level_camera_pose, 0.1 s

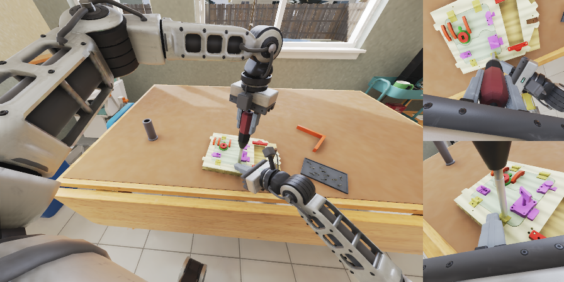R 98 419 324, -54 47 70, 79 -1 61, 0. L 105 255 349, 0 100 0, 71 0 -70, 34. Base. Head 20 42. Camera 458, 0 67 74, 100 0 0
R525605331446547570579499561000 L526564337500600500571500430034 B500500500 E500500

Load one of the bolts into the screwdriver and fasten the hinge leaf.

R525606331447548570579500561000 L526565337500600500571500430000
